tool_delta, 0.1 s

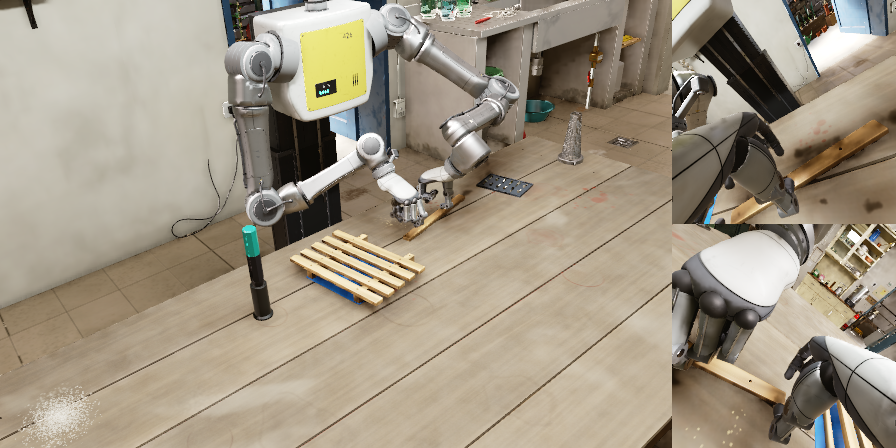R 140 836 1427, 4 100 -5, 67 -6 -74, 24, tips 15 23 122, 17 78 124, 7 47 80, -11 44 71. L 225 831 1516, -5 100 4, 77 6 -63, 21, tips 15 -25 123, 17 -77 123, 7 -47 80, -11 -44 72. Base. Camera 876, -4 50 87, 100 7 0

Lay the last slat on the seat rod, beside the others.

R501504517500500496501t500501500i500501499m500500500r500500500 L500502518498500497501t500500500i500500500m500500500r500500500 B500500500
